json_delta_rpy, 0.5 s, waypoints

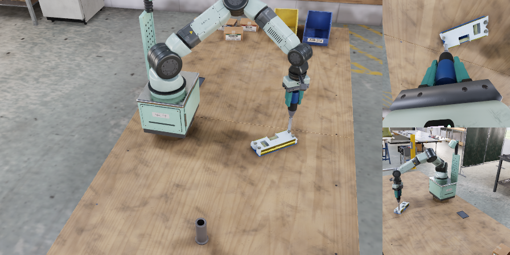R 527 49 198, 0 0 -100, -87 -50 0, 38. Camera 523 -1309 1183, -24 72 -65, 96 27 -5

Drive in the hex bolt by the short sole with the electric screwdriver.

{"arm": {"position": {"x": 0.5, "y": -1.0, "z": -9.5}, "rotation": {"roll": 0.1, "pitch": 0.1, "yaw": -0.3}, "grip": 0.00}}
